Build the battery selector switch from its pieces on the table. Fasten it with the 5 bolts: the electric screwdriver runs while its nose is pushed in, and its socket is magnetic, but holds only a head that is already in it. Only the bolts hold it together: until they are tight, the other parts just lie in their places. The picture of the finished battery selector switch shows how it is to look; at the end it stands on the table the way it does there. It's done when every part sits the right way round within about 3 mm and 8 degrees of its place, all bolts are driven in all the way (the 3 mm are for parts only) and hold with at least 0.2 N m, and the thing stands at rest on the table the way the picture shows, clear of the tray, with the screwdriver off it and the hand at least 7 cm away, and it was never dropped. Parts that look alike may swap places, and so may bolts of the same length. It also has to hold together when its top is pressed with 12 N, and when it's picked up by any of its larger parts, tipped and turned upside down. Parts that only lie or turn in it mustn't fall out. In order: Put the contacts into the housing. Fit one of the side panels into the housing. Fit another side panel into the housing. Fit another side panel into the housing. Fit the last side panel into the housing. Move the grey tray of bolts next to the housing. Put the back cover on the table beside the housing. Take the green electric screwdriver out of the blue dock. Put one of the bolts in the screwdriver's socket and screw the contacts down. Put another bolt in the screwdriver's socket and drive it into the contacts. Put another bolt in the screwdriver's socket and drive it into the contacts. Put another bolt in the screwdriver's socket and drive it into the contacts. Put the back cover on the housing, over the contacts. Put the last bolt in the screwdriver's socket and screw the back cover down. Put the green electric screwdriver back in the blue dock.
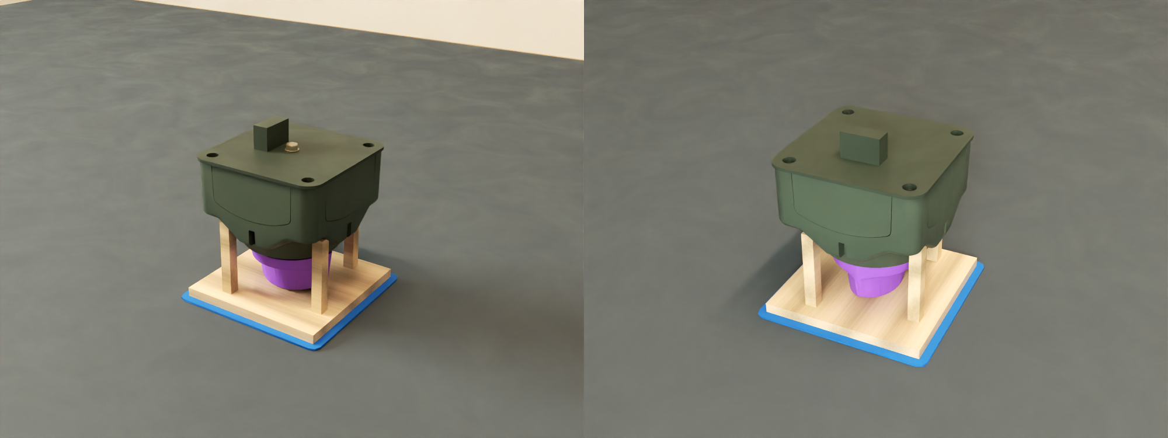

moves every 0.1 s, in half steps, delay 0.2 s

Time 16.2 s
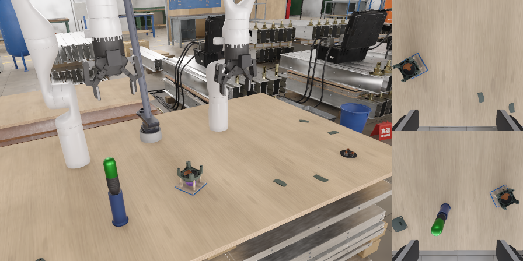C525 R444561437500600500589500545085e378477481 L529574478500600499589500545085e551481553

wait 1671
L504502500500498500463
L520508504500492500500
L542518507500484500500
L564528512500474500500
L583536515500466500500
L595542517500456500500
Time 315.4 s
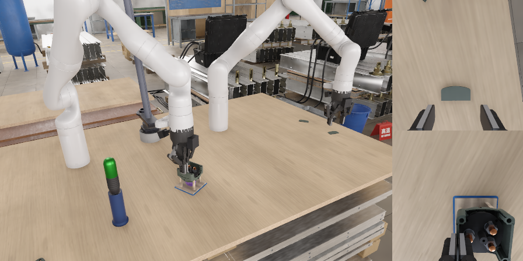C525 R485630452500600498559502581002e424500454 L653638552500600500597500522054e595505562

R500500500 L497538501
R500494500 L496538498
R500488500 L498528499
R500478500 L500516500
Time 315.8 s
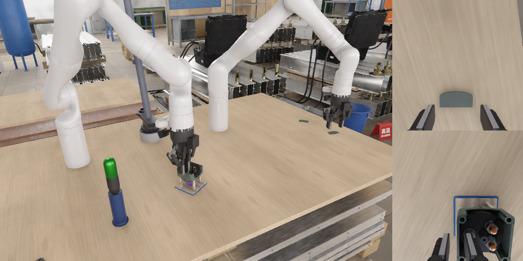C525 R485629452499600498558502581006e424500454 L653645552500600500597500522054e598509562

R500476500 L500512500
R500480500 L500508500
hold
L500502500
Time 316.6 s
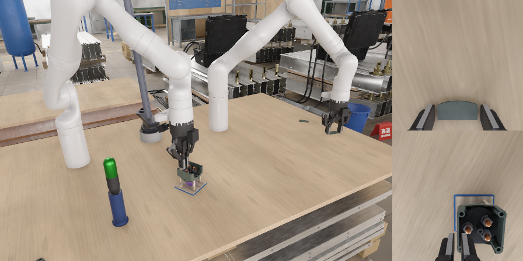C525 R485624452499600498558502581008e422498455 L653649552500600500597500523054e600511561

hold
hold
L497504501500500500490
hold
hold
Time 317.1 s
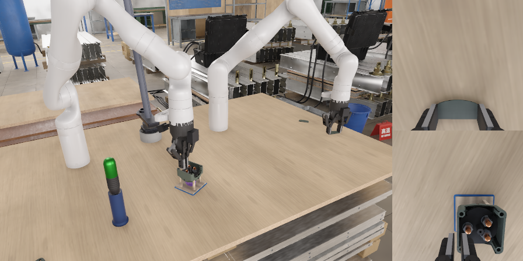C525 R485624452499600498558502581008e422498455 L653648551500600500597500523046e600511561

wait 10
R504492502502502496507 L497502501
R510478507506506489500 L497500501
R517460514510514481500 L499492502
R524446522518520471500 L501482503
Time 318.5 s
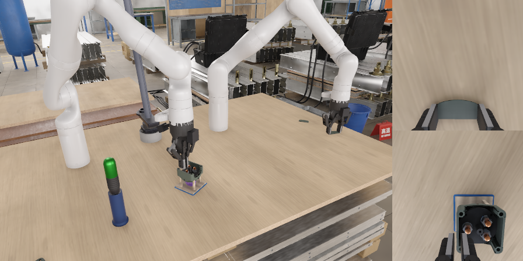C525 R485624452500600499559501581008e421498455 L653648551501600500597500523046e600511561

R533438527524526463500 L495466497500504500500
R538436527532528458500 L474458486498508504500
R542440532535528456500 L448454470496512507500
R547446530539530457500 L425458457495516509500
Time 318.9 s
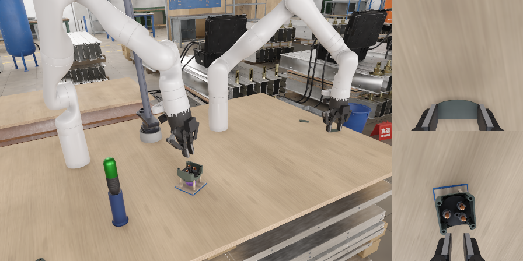C525 R490614456520598508567480571015e409492454 L652645552500600500597500522046e598508562

R553458533539526462500 L412462448494520511500e458460507
R555478530534522466500 L407466445492524511500
R548494528528516474500 L409468446491524513500
R537506520521510482500 L408472443490526515500
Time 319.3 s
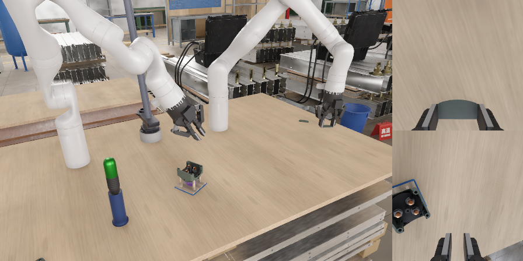C525 R501602463553581526568442545015e393495442 L635635542493600496599507509046e587498563

R525510513513504489500 L407478441488528514500
R514510508506502494500 L409478442486528513500
R508506507 L406480442486528513500
R505504503 L404480441484528512500e485488510
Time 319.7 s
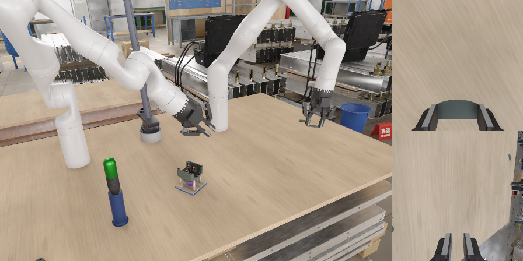C525 R508603467562572531564430533015e393502434 L618630531485598492599514491046e582494563

R504502502 L401482444483530514500
R504502500 L406480447483530514500
L407478445482530513500
L405480444479528514500
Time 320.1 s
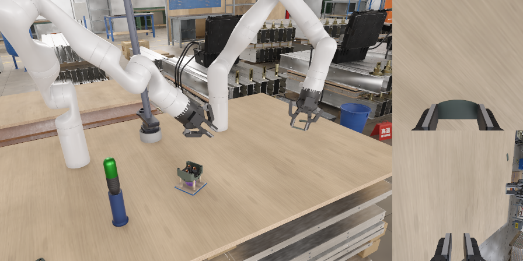C525 R509604468563571531563429532015e394503433 L598626519474595486593521468046e578492564

L405480444477528513500e502500508
L407480445478528511500
L406480447478526511500
L407480445478526511500e510506503
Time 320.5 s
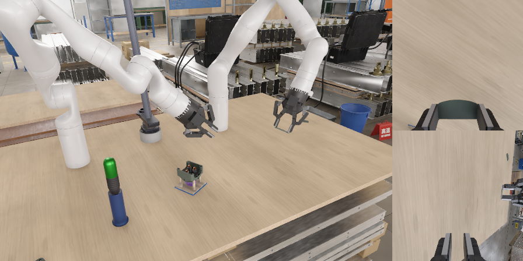C525 R509604468563571531563429532015e395503433 L578622508462590480581523446046e577491564

L407480445476524510500
L407480445477524508500
L405484444477522508500
L405486444477520508500e524518486
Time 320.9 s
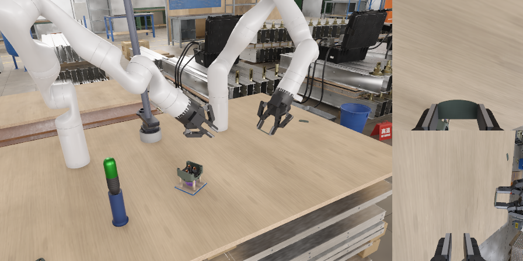C525 R509604468563571531563429532015e395503433 L558617496451584475568518429046e578491564

L407484445477518508500
L409480442478516506500
L414480444481514506500
L425486453486512504500
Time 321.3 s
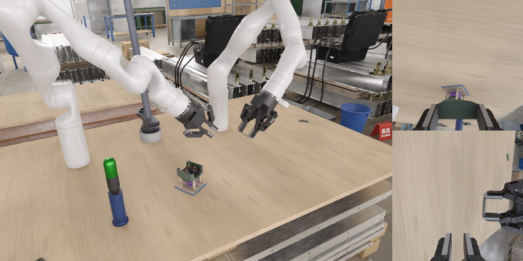C525 R509604468563571531563429532015e395503433 L536613483442576470553508416046e581495558

L443490462489508503500
L460494474492504502500e513514484
L477496483495502502500
L487498491
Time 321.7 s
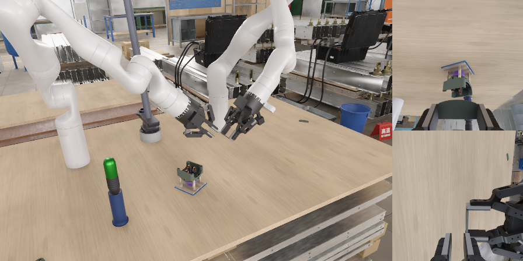C525 R509604468563571531563429532015e395503433 L522611475438572469546502411046e582497553

L494498494
L495498497
L496498498
hold
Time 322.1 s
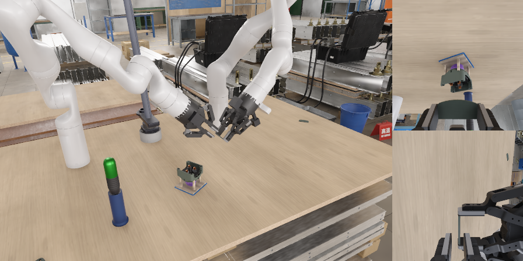C525 R509604468563571531563429532015e395503433 L518610472437571468545500411046e583498551

L498500499
hold
hold
hold
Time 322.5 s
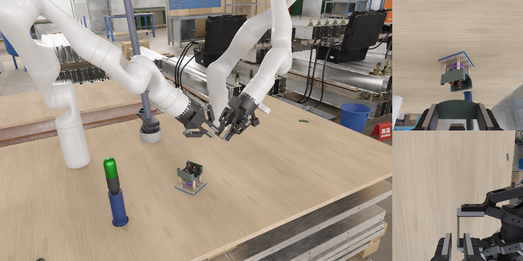C525 R509604468563571531563429532015e395503433 L518610472437571468545500411046e583498551

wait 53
R507508504
R512514507
R516516509
R513512505
R509510505
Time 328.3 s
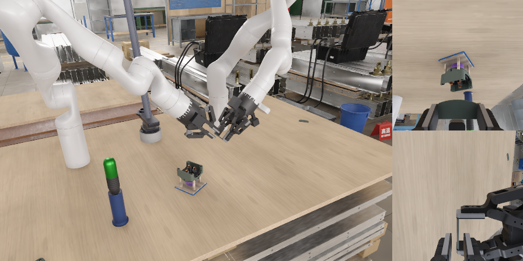C525 R511606469563571532563429532015e397504432 L518610472437571468545500411046e583498551

R507508504
hold
R504504500
hold
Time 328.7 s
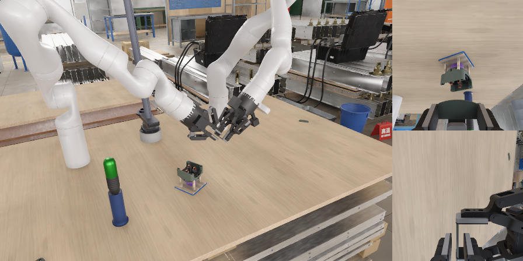C525 R513608470563571532563429532015e400506432 L518610472437571468545500411046e583498551

hold
R500500500
R500500500499500502485
hold
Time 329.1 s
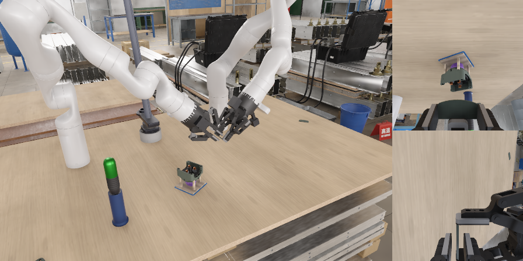C525 R514608470563571531563429532015e400506432 L518610472437571468546500411046e583498551

R500498500500500500500
R500500500
L500500500500500500515
L500500500500500500514
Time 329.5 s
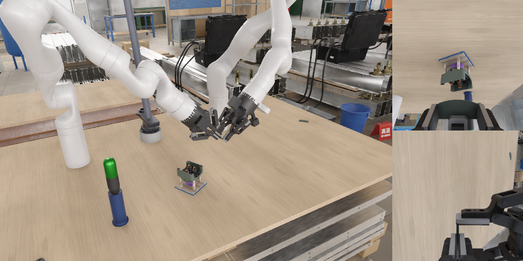C525 R513608470563571531564430532002e401505433 L517610472437571468545500411046e583498551

hold
hold
hold
hold
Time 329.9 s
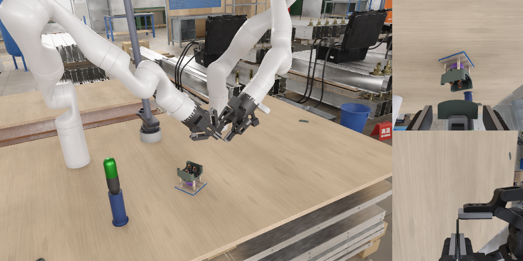C525 R514608470563571531563430532002e401505432 L517610472437571468545500411060e583498551

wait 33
R498498499 L502498501
R494496499 L504496502
R490490497 L508492502
R485486494503502504500 L509488505
R473484487505512516500 L513486505
